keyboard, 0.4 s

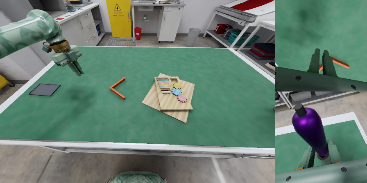R 773 304 235, 77 64 -1, 0 0 -100, 30. L -308 307 391, 14 99 -6, 41 0 91, 9. Base. Head 0 50. Camera 453, 0 76 65, 100 0 0

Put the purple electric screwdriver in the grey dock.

R> d2 f1 w5 x30
